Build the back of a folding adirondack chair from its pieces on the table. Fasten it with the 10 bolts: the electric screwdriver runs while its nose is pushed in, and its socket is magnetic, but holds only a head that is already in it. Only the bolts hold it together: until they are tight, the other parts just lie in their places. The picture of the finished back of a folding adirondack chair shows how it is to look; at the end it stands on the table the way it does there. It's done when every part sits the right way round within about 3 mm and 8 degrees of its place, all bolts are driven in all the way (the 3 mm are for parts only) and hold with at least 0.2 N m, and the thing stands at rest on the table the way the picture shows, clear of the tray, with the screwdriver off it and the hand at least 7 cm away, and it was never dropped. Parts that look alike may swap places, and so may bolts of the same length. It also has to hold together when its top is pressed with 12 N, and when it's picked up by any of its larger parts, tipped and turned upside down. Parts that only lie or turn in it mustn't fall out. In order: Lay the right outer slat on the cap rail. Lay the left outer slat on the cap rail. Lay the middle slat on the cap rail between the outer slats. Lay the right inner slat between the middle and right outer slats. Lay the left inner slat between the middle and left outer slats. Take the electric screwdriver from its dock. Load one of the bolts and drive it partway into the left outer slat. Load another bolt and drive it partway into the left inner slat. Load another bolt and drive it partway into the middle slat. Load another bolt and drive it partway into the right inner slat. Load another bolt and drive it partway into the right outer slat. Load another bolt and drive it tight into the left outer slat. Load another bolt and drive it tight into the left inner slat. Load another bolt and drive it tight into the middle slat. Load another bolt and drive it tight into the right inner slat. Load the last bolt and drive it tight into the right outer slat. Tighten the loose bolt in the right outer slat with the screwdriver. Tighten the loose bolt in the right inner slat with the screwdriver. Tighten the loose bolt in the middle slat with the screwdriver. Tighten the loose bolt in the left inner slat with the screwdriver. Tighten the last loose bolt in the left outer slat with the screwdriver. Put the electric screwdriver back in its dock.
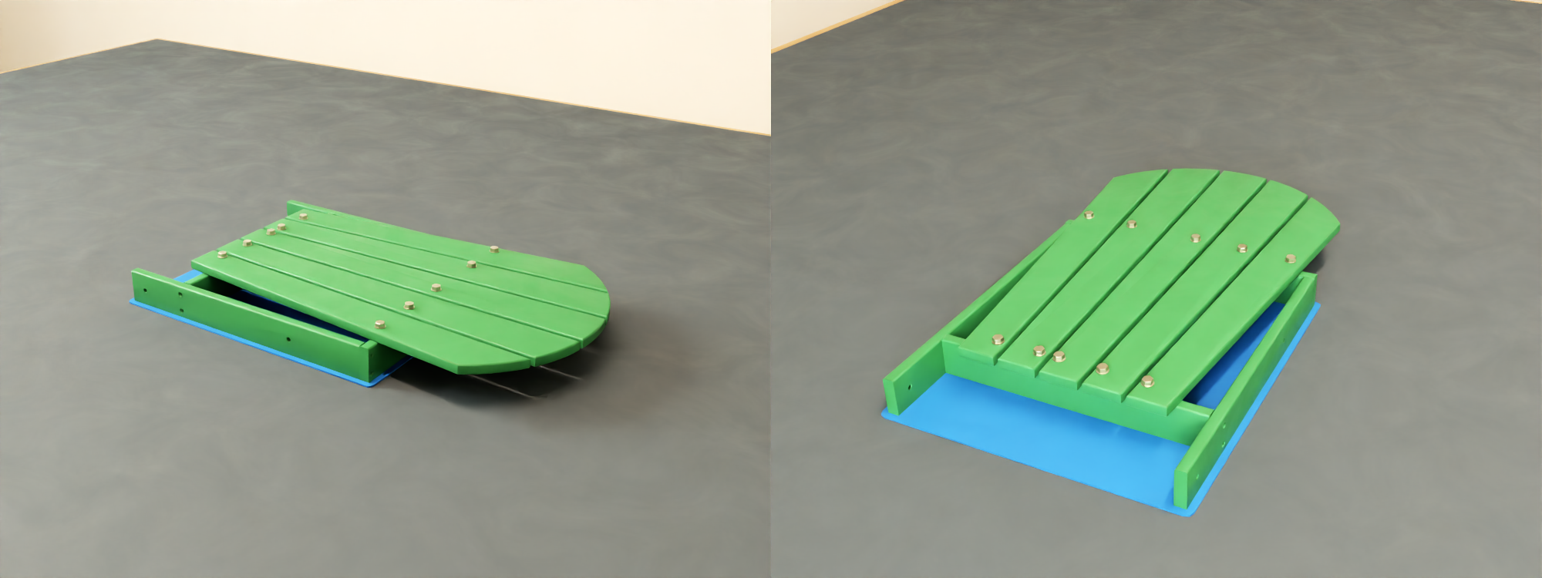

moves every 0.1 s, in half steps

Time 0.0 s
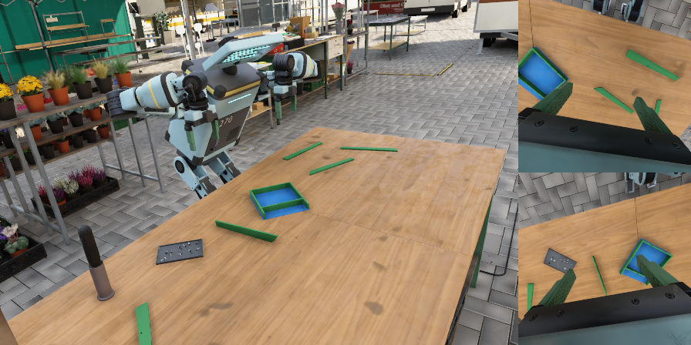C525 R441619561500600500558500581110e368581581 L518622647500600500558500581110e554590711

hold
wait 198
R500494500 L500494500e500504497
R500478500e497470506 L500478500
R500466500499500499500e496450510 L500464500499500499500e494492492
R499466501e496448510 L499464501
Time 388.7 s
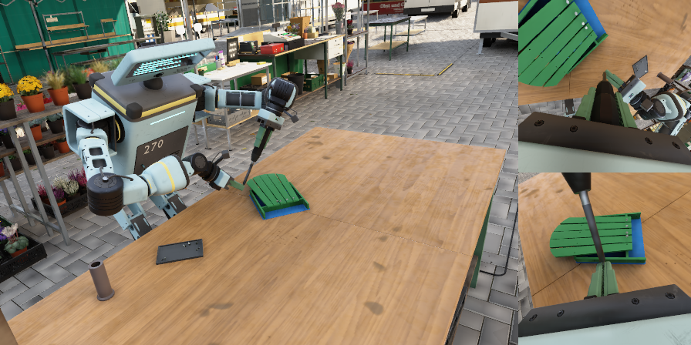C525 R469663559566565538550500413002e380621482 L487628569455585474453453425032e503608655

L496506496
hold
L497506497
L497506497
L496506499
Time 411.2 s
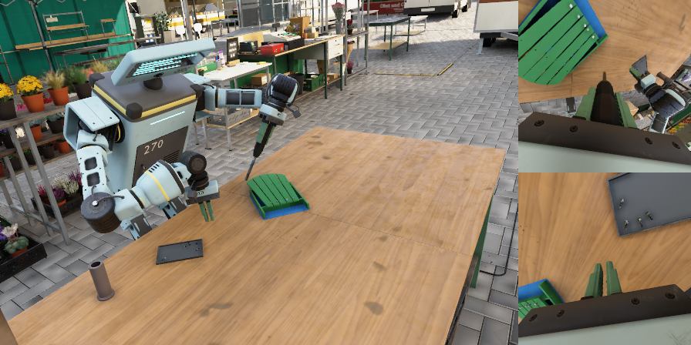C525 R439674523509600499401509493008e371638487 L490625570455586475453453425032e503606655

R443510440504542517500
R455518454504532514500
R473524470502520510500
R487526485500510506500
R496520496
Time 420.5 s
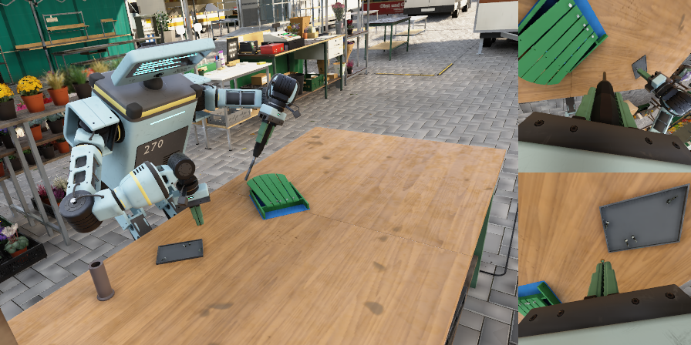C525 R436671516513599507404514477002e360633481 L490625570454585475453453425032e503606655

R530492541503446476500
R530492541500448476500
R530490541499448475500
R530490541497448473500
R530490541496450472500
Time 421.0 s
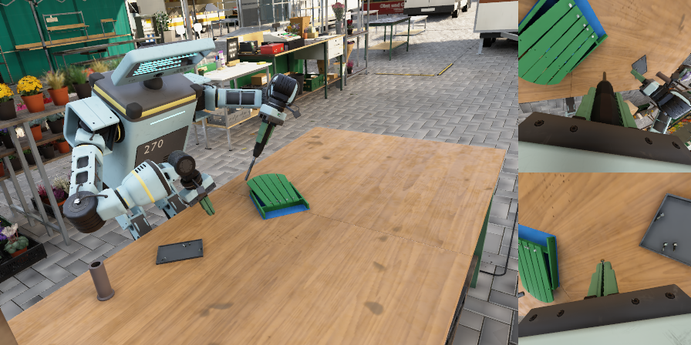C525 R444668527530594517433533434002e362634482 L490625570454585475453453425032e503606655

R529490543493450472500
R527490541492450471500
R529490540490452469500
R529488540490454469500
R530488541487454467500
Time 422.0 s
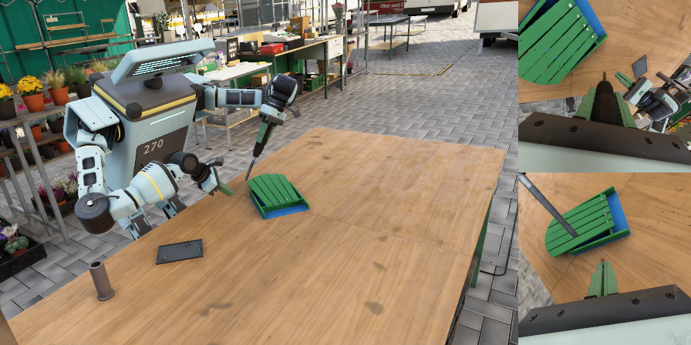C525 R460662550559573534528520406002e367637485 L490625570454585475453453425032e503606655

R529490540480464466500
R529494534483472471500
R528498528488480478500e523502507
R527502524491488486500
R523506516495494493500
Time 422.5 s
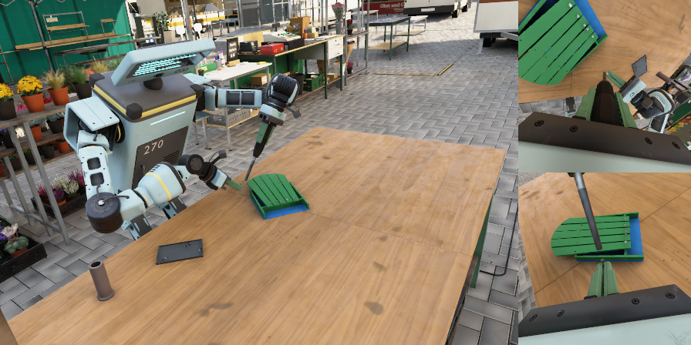C525 R467662557566565537549501413002e373639488 L490625570454585475453453425032e503606655

R516504509
R509504505
R503502503
hold
hold
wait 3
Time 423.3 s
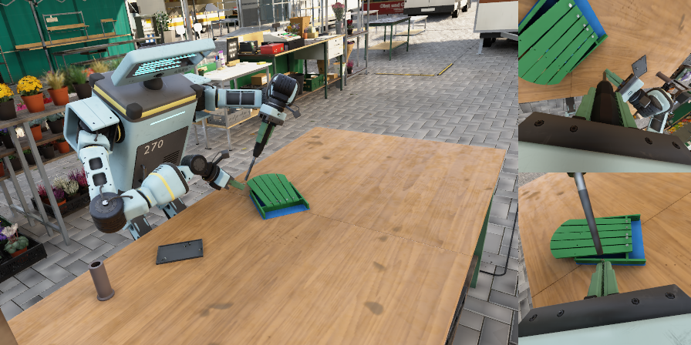C525 R469662559567564538549500413002e375640489 L490625570454585475453453425032e503606655

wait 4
L499500499
L496504499
L494508497
L496508496
L496506496
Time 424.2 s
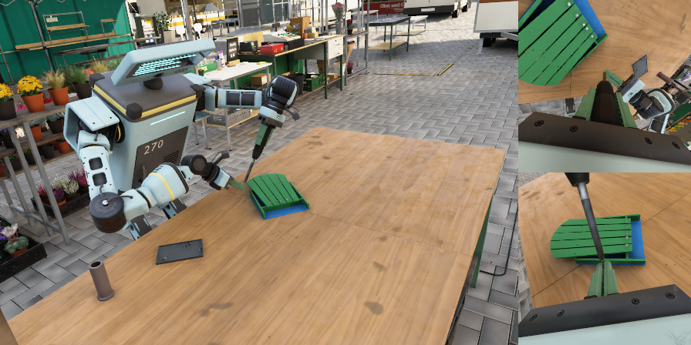C525 R469662559567564538549500413002e375640489 L489627569454585475453453425032e503607654

L494506497
L494506497
L494508497
R501496501 L496508499
L499506499
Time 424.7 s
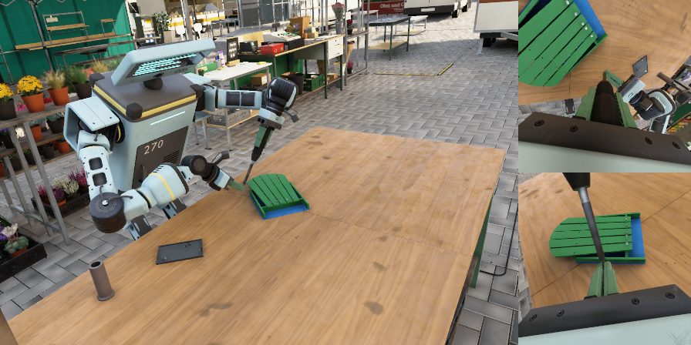C525 R469663558566565538549500413002e374640489 L488628569454585475453453425032e503608654

hold
L496506499
L494506500
L494506500
hold
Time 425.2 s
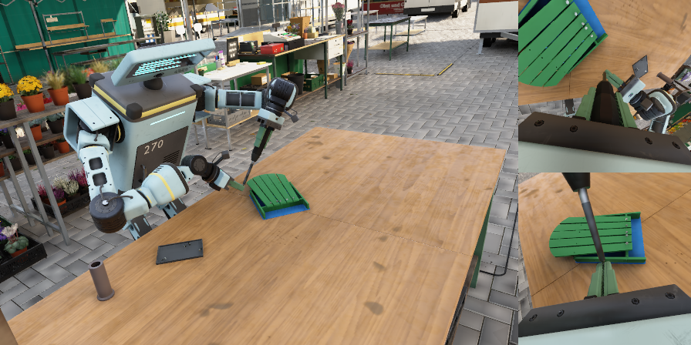C525 R469663559566565537549500413002e375640489 L487628569455585474453453425032e503608655

L494506497
hold
L494504497
L496506496
hold
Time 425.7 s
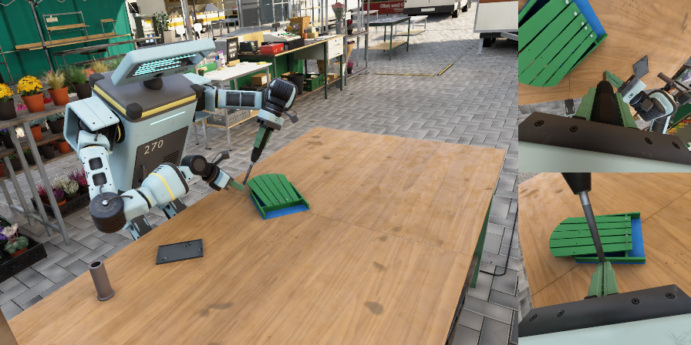C525 R469663558566565537549500413001e375640489 L487629568455586475453453425032e503608654

hold
L497506497
hold
L496506499
L497502500
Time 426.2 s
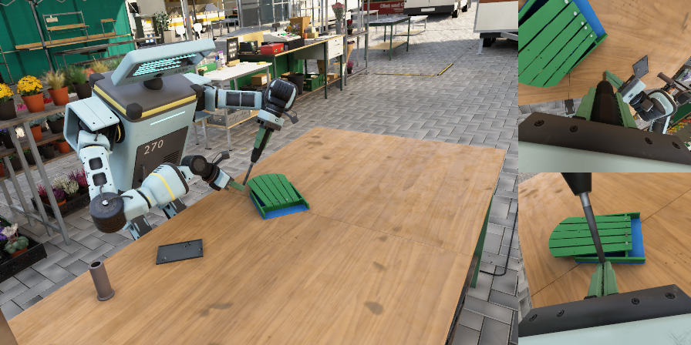C525 R469663558566565537549500413002e375640489 L487629568455585475453453425032e503609654

L500498503
hold
hold
hold
hold
Le495526490
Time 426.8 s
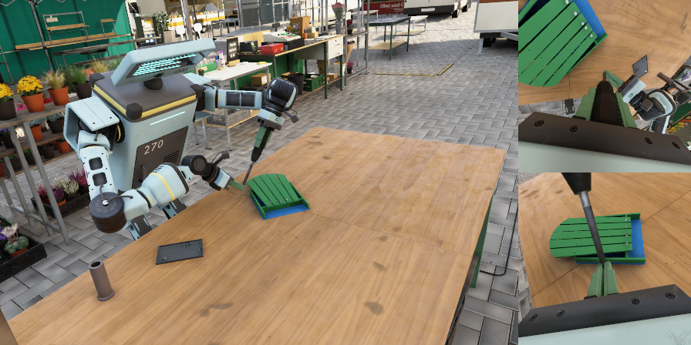C525 R469663559566565538549500413002e375640489 L487628569454585475453453425032e503608654

hold
hold
hold
hold
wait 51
R501496501501500499520
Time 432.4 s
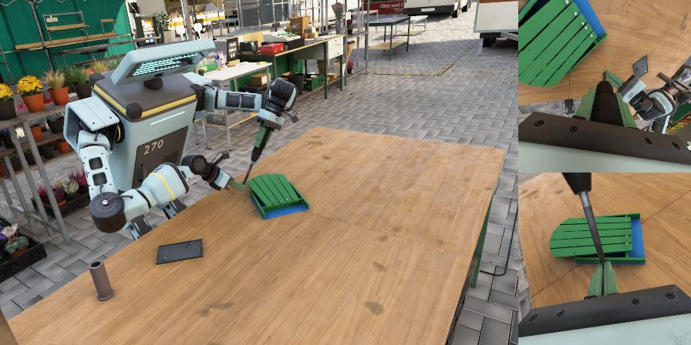C525 R469663559566565538549500413002e375640489 L487629569454585475453453425032e503611653

hold
hold
hold
hold
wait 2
R497498497 L501494501
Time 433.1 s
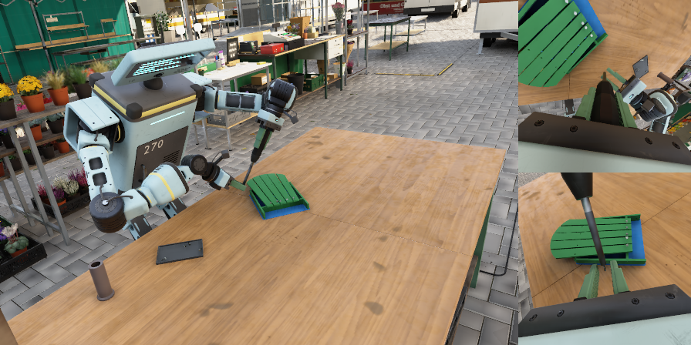C525 R469662559566564538549500413022e375640489 L487629568454585475453453425032e503612653

R494494497 L504490504
R491492498 L510482507
R491494498499500501478 L516478512501500499500
R503500508496502504500 L527480524505498491500
R520510523496504507500 L534488539509498484500
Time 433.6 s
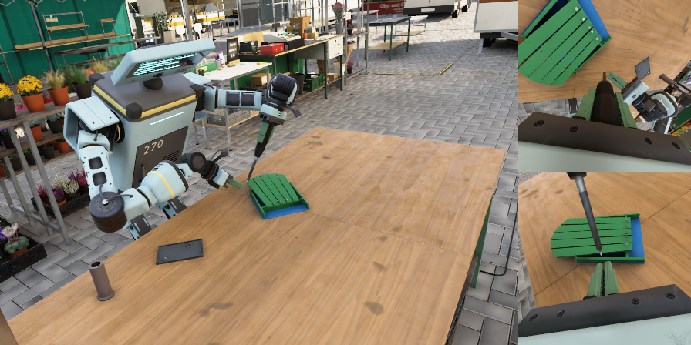C525 R469662559565566536549500413000e375639489 L492625573459588477451457424032e503609654

R543520542495504512500 L542502555512500478500e503468538
R561526555494506513500 L548516566516500471500e504464549
R568526562494506513500 L555522574520500466500e500464554
R568530562494506513500 L555524577520500466500e497466554
R562526554493506510500 L550518570517500469500
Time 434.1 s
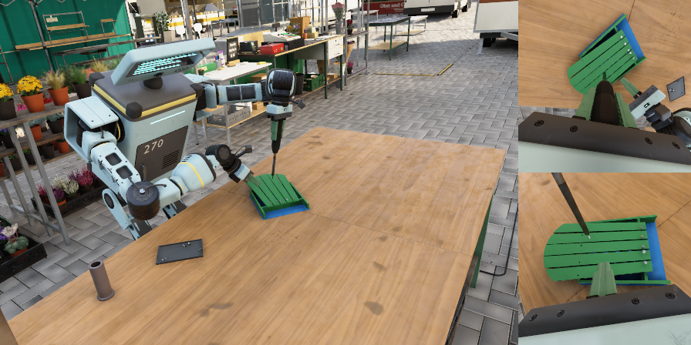C525 R486669575558576529544501410000e396640504 L506630591486599492443485419032e503600667

R549534547493506510500 L543526560517500472500
R536528532495504506500 L532518542512500478500
R519528517497502503500 L518516527508500488500
R507522507 L508512512503500494500
R503514503 L502508504
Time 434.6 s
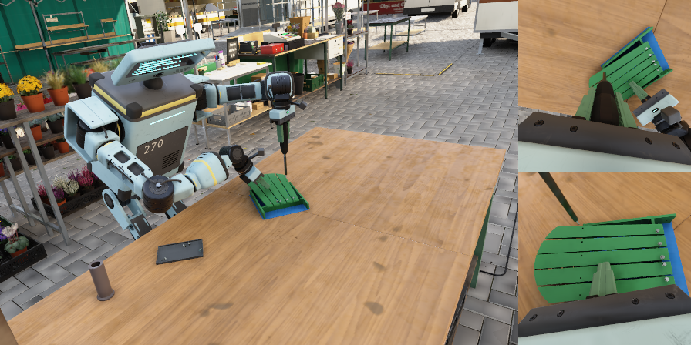C525 R493676581556579526542500409000e405641515 L512635600500600500442500419032e502600674

R500510500 L500502500
R499508499
R500506497 L499498499
R500508500
R500508500
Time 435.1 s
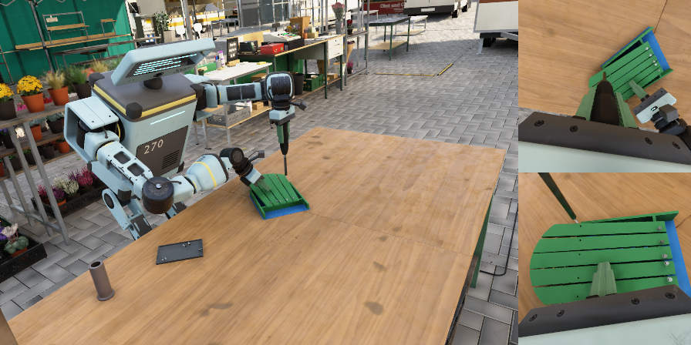C525 R493678581556579525542500409000e405642515 L512636600500600500442499419032e502600674

R499506501
hold
hold
R500506500
hold
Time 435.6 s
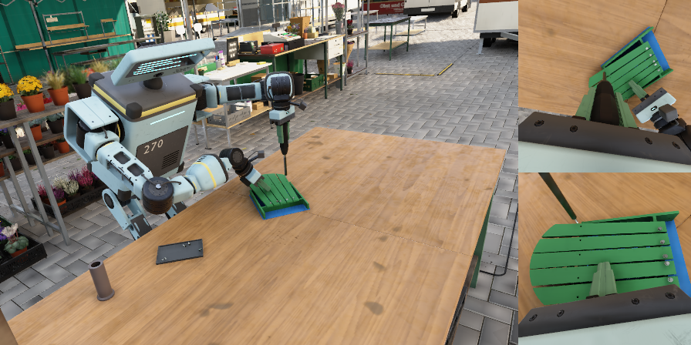C525 R493678581556579526542500409000e405642515 L512636600500600500442499419032e502600674

hold
hold
hold
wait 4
L501502499
L501508499
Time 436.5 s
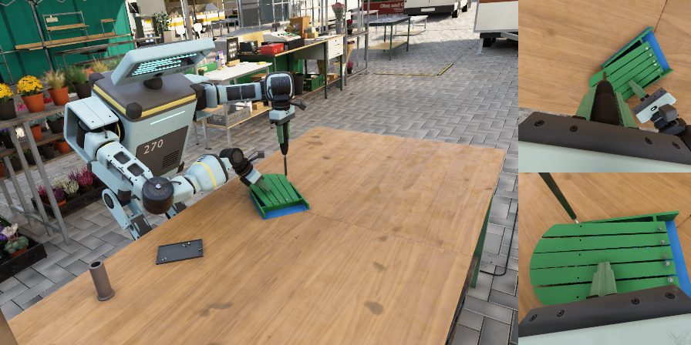C525 R493678581556579526542500409000e405642515 L512636600500600499442499419032e502600674

L501508499
L501506499
L501504499
L500504500
L500502500
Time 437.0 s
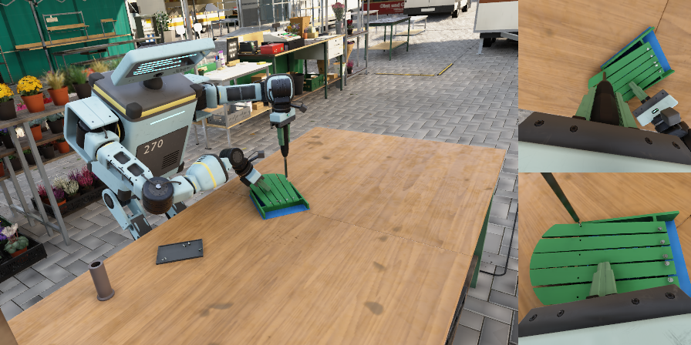C525 R493678581556579526542500409000e405642515 L512638599500600500442499419032e502601674

L500502500
L500502500
L500502500
L500502500
L500502500
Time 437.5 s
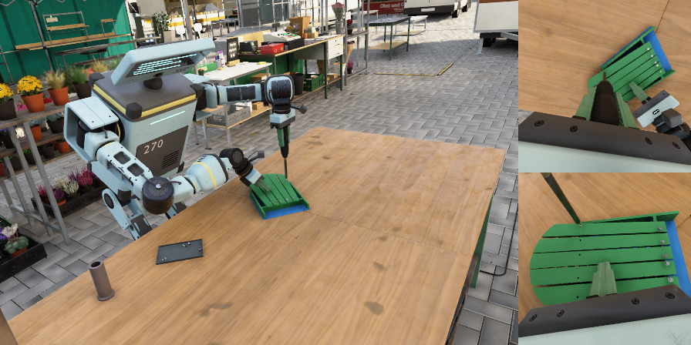C525 R493678581556579526542500409000e405642515 L512639599500600499442499419032e502601674

L500502500
L500502500
L500502500
L503502500
hold
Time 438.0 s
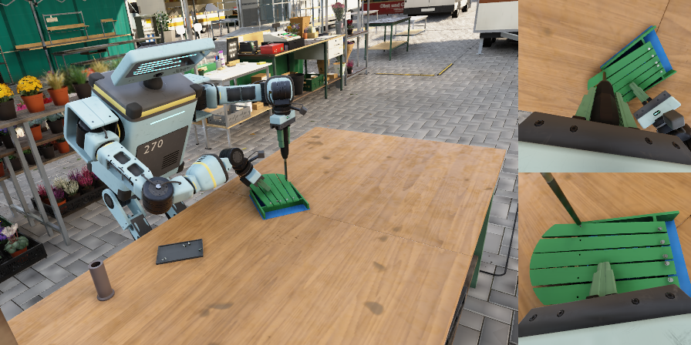C525 R493678581556579526542500409000e405642515 L512640599500600500442499419032e502602674

L500502500
hold
L500502500
hold
L500502500
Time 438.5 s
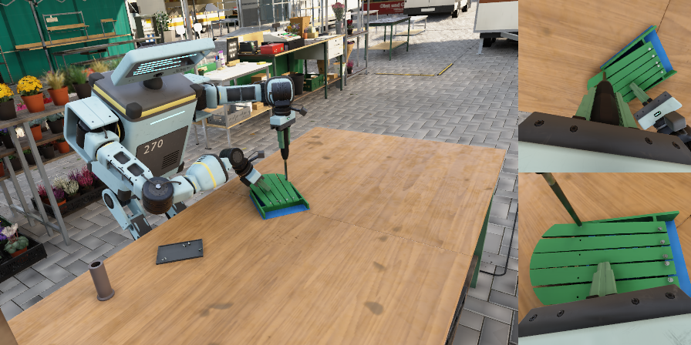C525 R493678581556579526542500409000e405642515 L512641599500600499442499419032e502602674

L500502500501500499500
hold
hold
hold
hold
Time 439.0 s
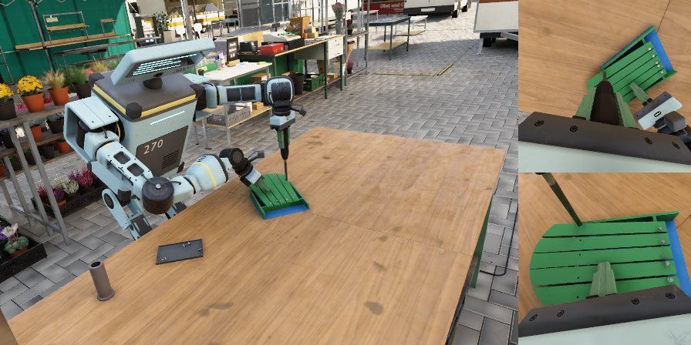C525 R493678581556579526542500409000e405642515 L512641599500600500442500419032e502602674

hold
hold
hold
hold
hold
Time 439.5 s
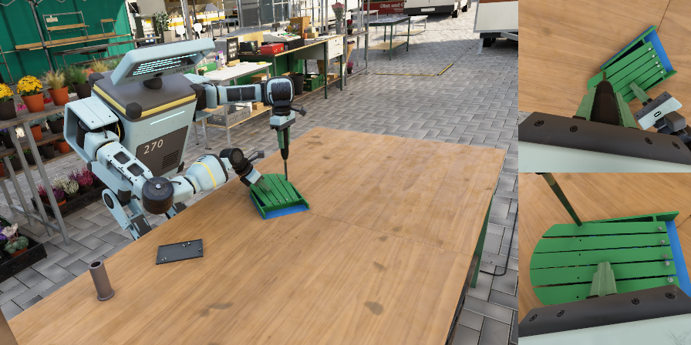C525 R493678581556579526542500409000e405642515 L512641599500600500442500419032e502602674

Le498564482
hold
hold
L501500501
L500500503
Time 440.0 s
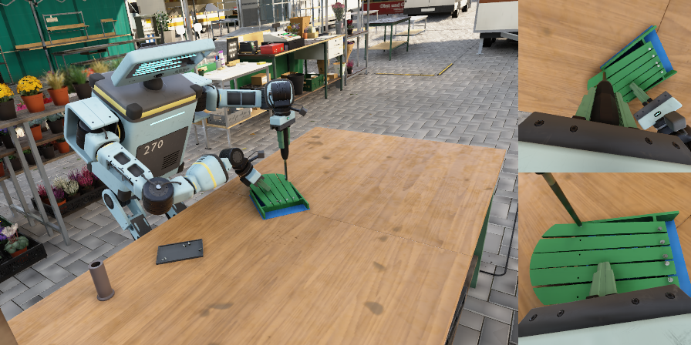C525 R493678581556579526542500409000e405643515 L512641599500600499442500419032e502610672

L499500501
L497500500
L499500499
L500500497
L503500497
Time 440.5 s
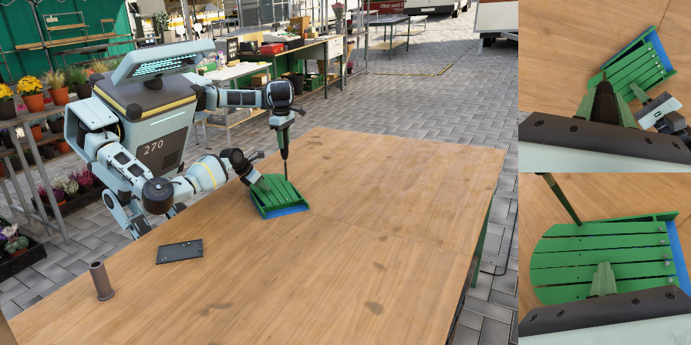C525 R493678581556579526542500409000e405643515 L511641599501600500442500419032e502610672

L504500498
hold
L503500503
L502500504
hold
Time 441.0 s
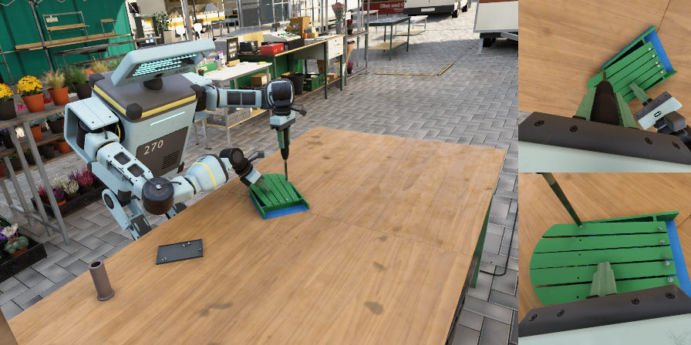C525 R493678581556579526542500409000e405643515 L512641599500600499442499419032e502610672

L497502503
L496502502
L497500500
L497500497
hold
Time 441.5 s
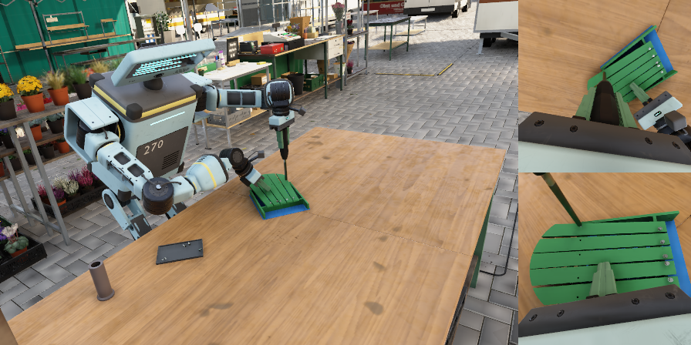C525 R493678581556579526542500409000e405643515 L511641599501600500442500419032e502610672

hold
L500502500
hold
hold
hold
